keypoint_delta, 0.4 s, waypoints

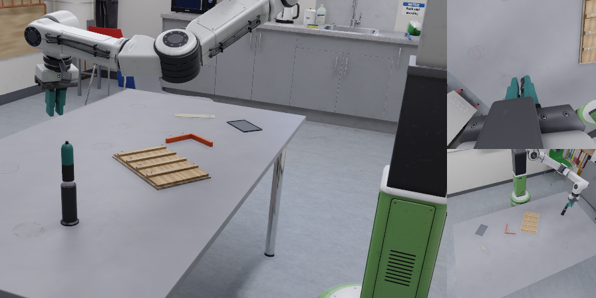R -419 396 1322, -15 98 16, 77 1 64, 14. Base. Camera 682, 2 34 94, 100 -7 0

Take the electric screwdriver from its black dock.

B503524500
